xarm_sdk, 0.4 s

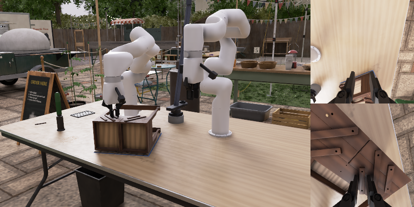R 521 -15 183, 1 0 -100, 92 -39 1, 18. L 429 366 300, 0 0 -100, 100 0 0, 32. Camera 1466 958 544, -77 -59 -23, -60 80 -3
right.set_servo_cartesian([521.0, -15.5, 183.4, 179.6, 0.0, 67.2])
right.set_gripper_position(176)
left.set_servo_cartesian([429.1, 366.1, 300.0, 179.8, 0.0, 89.9])
left.set_gripper_position(302)

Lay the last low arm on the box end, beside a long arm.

right.set_servo_cartesian([523.6, -33.7, 218.8, 179.7, 0.2, 64.8])
right.set_gripper_position(303)
left.set_servo_cartesian([429.1, 366.0, 300.0, 179.8, 0.0, 89.9])
